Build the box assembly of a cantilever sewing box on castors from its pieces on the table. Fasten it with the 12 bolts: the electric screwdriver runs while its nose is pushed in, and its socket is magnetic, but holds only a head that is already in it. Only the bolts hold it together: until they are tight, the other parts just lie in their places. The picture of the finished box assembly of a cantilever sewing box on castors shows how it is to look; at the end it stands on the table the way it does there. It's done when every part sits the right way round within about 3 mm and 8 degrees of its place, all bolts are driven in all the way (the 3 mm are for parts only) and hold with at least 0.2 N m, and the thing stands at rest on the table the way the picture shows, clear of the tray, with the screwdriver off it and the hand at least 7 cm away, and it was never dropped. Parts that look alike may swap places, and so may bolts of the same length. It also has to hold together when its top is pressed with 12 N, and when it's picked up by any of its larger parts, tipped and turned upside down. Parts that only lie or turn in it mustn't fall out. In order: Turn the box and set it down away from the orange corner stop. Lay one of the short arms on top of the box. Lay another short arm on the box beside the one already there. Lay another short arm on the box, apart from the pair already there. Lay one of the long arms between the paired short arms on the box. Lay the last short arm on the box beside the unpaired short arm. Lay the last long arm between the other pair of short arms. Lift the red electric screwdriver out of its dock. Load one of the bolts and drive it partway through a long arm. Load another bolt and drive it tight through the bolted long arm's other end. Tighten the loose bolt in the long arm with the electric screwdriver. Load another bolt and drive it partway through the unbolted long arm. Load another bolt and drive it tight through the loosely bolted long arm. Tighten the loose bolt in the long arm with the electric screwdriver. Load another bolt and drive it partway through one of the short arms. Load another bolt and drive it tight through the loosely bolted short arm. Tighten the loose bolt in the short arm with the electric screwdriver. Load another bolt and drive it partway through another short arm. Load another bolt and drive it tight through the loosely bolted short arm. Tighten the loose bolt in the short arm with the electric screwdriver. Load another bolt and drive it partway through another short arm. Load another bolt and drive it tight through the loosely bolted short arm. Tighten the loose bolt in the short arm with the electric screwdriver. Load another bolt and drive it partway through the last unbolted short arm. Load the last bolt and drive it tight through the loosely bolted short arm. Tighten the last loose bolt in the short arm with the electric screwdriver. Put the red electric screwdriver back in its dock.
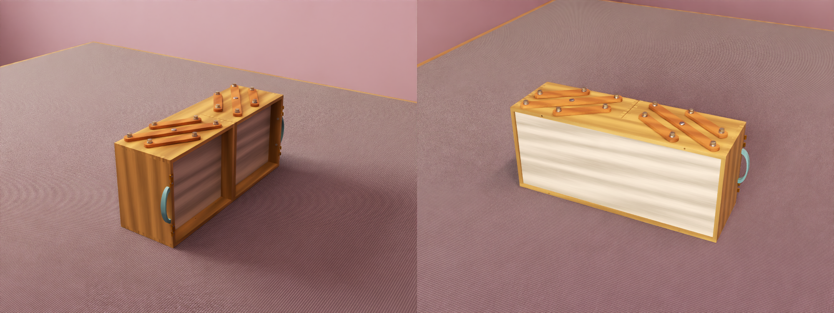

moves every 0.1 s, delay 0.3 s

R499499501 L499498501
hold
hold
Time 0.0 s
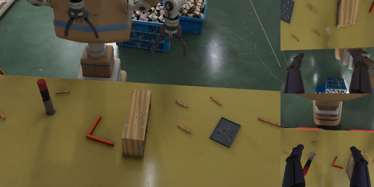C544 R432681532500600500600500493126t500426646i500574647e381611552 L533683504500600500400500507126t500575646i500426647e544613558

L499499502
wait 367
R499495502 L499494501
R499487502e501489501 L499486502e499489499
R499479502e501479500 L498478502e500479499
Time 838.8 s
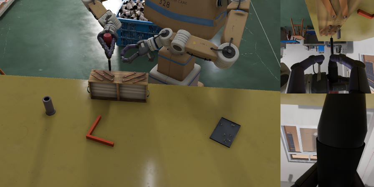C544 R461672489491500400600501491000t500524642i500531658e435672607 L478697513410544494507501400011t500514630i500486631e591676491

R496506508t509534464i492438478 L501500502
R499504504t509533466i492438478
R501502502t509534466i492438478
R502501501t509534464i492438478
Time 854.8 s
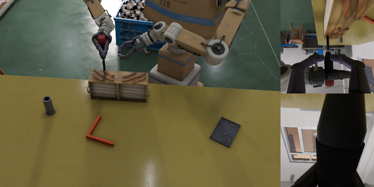C544 R454681498492500400600500492000t500524642i500531658e433674618 L475699519414550491510500401011t500514630i500486631e583676494

R500506501497500498500t509534466i492438478
R500506501497500498500t509534464i492438478
Rt509534466i492438478
Rt509534466i492438478
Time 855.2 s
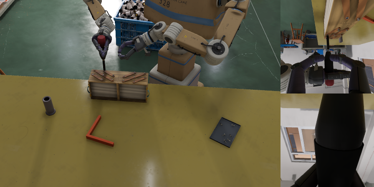C544 R454681498491499400600498491000t500524642i500531658e434675618 L475699519414550491510500401011t500514630i500486631e583676494

Rt509534464i492438478
R503506500t509534466i492438478
Rt509534464i492438478
R502506501t509533466i492438478
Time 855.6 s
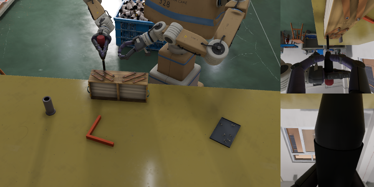C544 R453681498491499400600496491000t500524643i500531658e434675618 L475699519414550491510500401011t500514630i500486631e583676494

R502506501t509534464i492438478
Rt509534466i492438478
R503506500t509534466i492438478
Rt509534464i492438478
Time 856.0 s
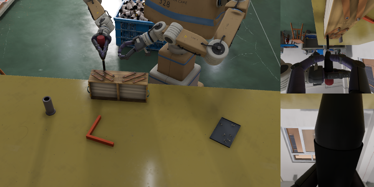C544 R453682498491499400600496491000t500524642i500531658e434675618 L475699519414550491510500401011t500514630i500486631e583676494

Rt509534466i492438478
R503506500t509534464i492438478
Rt509534466i492438478
Rt509534464i492438478
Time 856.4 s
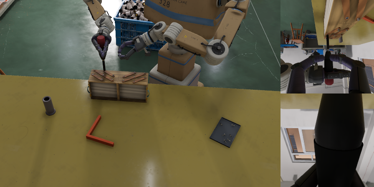C544 R453682498491499400600496491000t500524642i500531658e434675618 L475699519414550491510500401011t500514630i500486631e583676494

Rt509533466i492438478
R502506500t509534464i492438478
Rt509534466i492438478
Rt509534466i492438478
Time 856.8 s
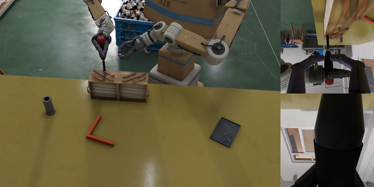C544 R454682498491499400600496491000t500524642i500531658e434675618 L475699519414550491510500401011t500514630i500486631e583676494

Rt509533466i492438478
Rt509534466i492438478
Rt509535464i492438478
Rt509534466i492438478
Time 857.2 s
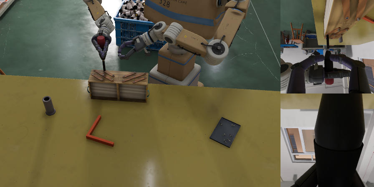C544 R454682498491499400600496491000t500524643i500531658e434675618 L475699519414550491510500401011t500514630i500486631e583676494

Rt509534464i492438478
Rt509534466i492438478
R502502501498500500500t509534464i492438478
R503500500499500501500t509533466i492438478
